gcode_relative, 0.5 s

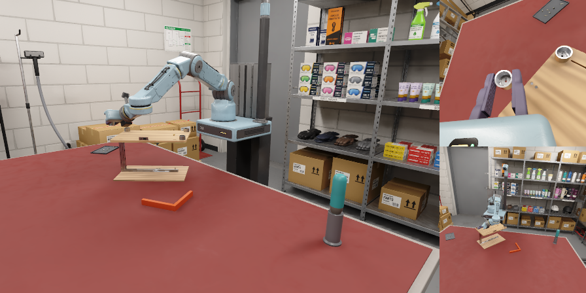R 732 39 234, 19 -87 -45, -98 -14 -15, 25. Base. Camera 1219 1221 450, -66 -71 -26, -73 68 1

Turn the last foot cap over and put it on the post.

G91 G1 X12.0 Y51.0 Z-23.3 A-3.0 B6.8 C4.9 S21.3
